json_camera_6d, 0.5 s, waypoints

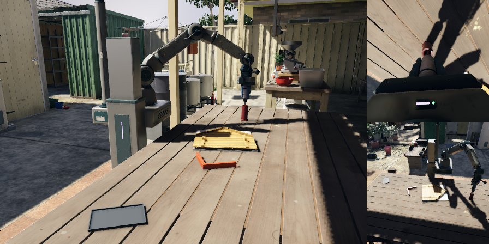R 383 -159 1758, 2 97 26, 55 21 -81, 32. Base. Camera 451, -1 -97 -25
{"arm": {"position": [0.383, -0.159, 1.758], "rotation": [0.833, -0.156, 0.531, 0.553, 0.206, -0.807], "gripper": 0.032}, "base": [0.000, 0.000, 0.000]}

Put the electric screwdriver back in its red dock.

{"arm": {"position": [0.383, -0.129, 1.767], "rotation": [0.832, -0.162, 0.530, 0.554, 0.212, -0.805], "gripper": 0.022}, "base": [0.000, 0.000, 0.000]}
